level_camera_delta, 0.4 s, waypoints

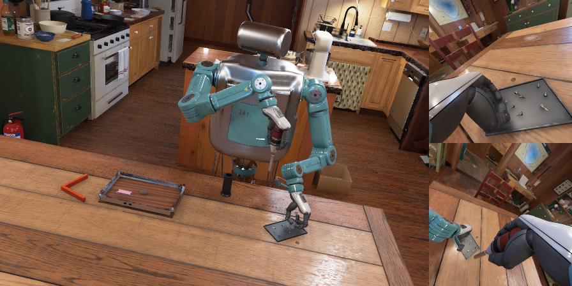R 292 564 1204, -3 100 2, 71 3 -71, 25, tips 15 24 124, 24 65 125, 7 64 125. L 425 902 1173, -24 94 -24, -72 0 70, 2, tips 18 -34 106, 18 -60 108, 6 -43 74. Base. Camera 911, 5 44 90, 99 -12 0

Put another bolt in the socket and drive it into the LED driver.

R500499500500500500486t504534487i498484495m499485493 L498509499500499500500t500500500i500500500m500500499 B500500500
